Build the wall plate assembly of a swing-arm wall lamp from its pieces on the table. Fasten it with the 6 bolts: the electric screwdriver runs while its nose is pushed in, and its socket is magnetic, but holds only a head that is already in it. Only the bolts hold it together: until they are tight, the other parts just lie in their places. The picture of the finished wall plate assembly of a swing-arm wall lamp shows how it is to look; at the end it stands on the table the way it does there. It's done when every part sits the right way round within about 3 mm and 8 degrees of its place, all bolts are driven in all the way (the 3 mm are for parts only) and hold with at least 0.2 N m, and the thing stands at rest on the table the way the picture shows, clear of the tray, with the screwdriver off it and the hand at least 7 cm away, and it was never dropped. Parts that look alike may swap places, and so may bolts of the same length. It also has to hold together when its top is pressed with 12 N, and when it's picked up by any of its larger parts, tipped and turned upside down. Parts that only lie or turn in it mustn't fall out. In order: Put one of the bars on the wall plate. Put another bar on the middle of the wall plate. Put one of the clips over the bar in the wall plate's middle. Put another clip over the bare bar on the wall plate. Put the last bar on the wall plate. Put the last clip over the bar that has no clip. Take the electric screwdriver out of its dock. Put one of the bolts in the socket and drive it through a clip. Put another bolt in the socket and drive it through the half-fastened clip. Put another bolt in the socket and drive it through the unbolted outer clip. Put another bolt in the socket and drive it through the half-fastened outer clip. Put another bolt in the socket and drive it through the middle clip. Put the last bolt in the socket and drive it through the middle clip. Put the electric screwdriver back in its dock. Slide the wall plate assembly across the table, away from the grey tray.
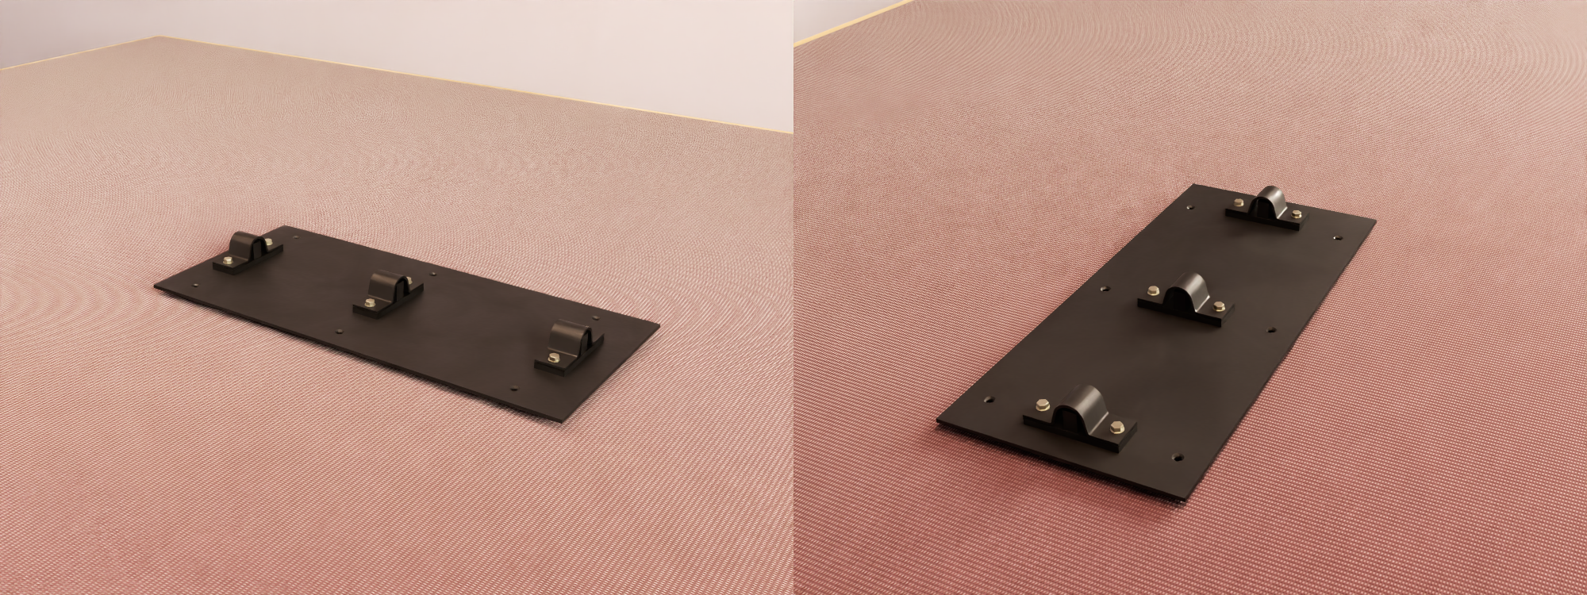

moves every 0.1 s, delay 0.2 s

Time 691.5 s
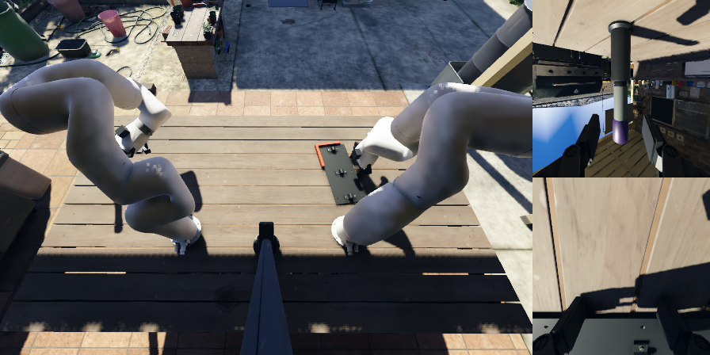C562 R608694367500600500514500401089e583555306 L343656357428526435567500426056e405564326

hold
hold
hold
hold
hold
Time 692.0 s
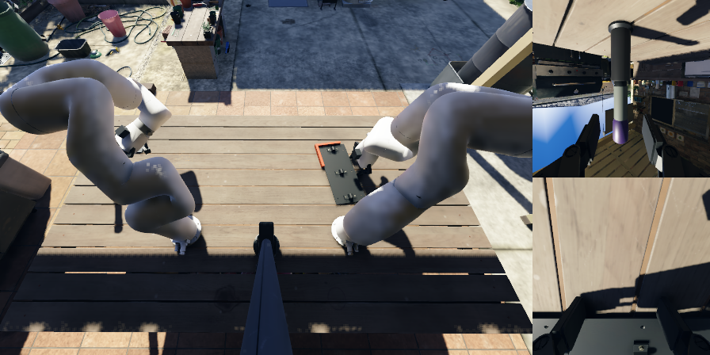C562 R608694367500600500514500401089e583555306 L343656357428526435567500426056e405564326

hold
R496500499
hold
hold
hold
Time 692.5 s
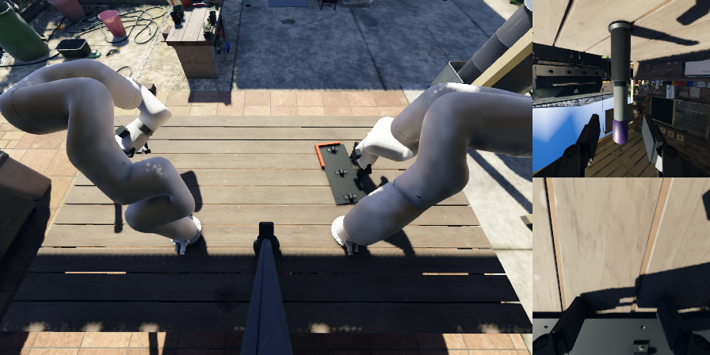C562 R608694367500600500514500401088e583555306 L343656357428526435567500426056e405564326

hold
hold
hold
hold
hold
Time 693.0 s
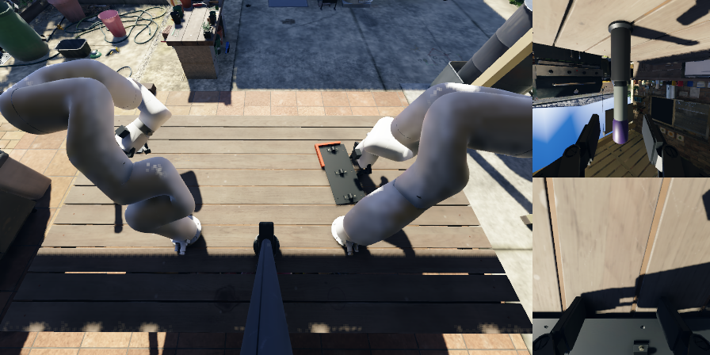C562 R608694367500600500514500401088e583555306 L343656357428526435567500426056e405564326

hold
hold
R497500500
R499500500
R500500500
